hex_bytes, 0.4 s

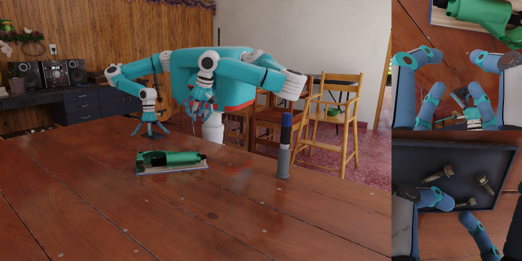R -247 444 1337, 2 99 -16, 11 -16 -98, 12, tips 0 -13 111, 95 0 110, 0 13 111, -92 0 113. L -1 258 1003, -22 96 18, -39 9 -92, 45, tips 0 29 124, 30 0 123, 0 -30 123, -29 0 123. Base. Camera 1216, -1 30 95, 100 2 0

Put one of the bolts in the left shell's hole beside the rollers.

8027EF857800800800E70800800800800800800800800800800800800800800800800800800A45800800800800800800800800800800800800800800800
